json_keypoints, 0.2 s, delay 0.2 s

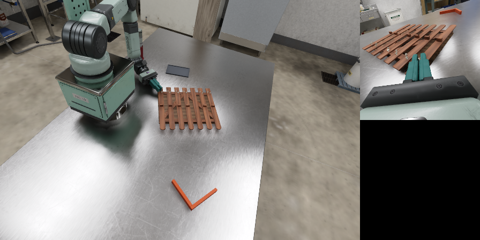R 183 228 37, 89 -41 -20, -41 -91 0, 6. Camera 527 -560 773, -16 64 -75, 92 37 12
{"arm": {"points": [75.9, 276.2, 61.7, 188.3, 239.4, 37.3, 177.5, 215.7, 37.3]}}

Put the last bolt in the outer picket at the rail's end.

{"arm": {"points": [76.9, 276.5, 61.7, 192.3, 246.5, 37.3, 175.3, 209.1, 37.4]}}
